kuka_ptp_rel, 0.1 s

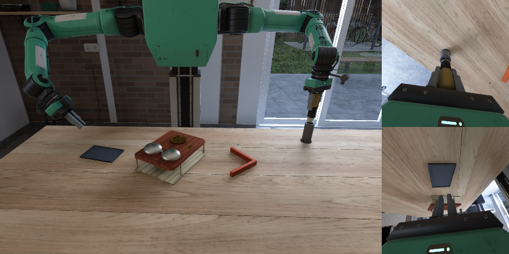R joints 57 85 -88 108 -56 52 -91, 420 -387 129, 1 65 -76, -100 1 0, 10. L joints 94 112 -113 123 78 -75 44, 289 568 168, -1 0 -100, 52 -86 0, 28. Torso joints 697. Base. Camera 1284 92 537, -90 -4 -43, -4 100 -1

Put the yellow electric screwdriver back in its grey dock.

R: GRIP(9.9)
L: PTP_REL {A1 -0.06, A2 -0.09, A3 -0.14, A4 -0.13, A5 -0.05, A6 0.20, A7 -0.02}
L: GRIP(0.0)
